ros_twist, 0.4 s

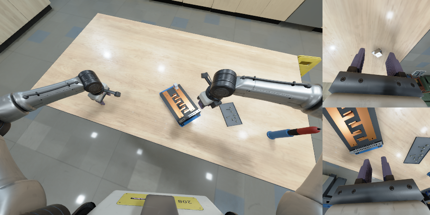R 440 -201 159, 0 0 -100, 44 -90 0, 27. L 479 354 80, 2 15 -99, -96 28 3, 55. Base. Camera 216 3 650, 36 2 -93, 5 -100 0

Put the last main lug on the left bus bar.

right_twist: {linear: {x: 0.000, y: 0.000, z: 0.000}, angular: {x: 0.00, y: 0.00, z: 0.00}}
right_gripper: {position: 0.027}
left_twist: {linear: {x: -0.012, y: 0.068, z: 0.003}, angular: {x: 0.04, y: -0.07, z: 0.42}}
left_gripper: {position: 0.055}
cmd_vel: {linear: {x: 0.000, y: 0.000}, angular: {z: 0.000}}
